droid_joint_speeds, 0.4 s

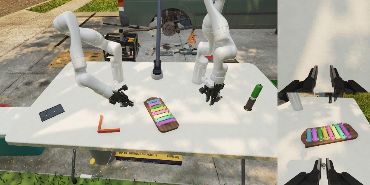R joints -29 52 -31 105 -29 50 130, 454 -173 96, -18 73 -66, 98 22 -2, 11. L joints 23 26 30 120 -20 39 -95, 420 319 111, 0 0 -100, -91 -41 0, 30. Camera 1209 -29 790, -78 -9 -62, -9 100 -3

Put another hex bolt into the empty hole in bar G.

[0.22, 0.56, -0.25, -0.29, -0.06, 0.14, 0.13, 0.92, 0.00, 0.00, 0.00, 0.00, 0.00, 0.00, 0.00, 0.65]
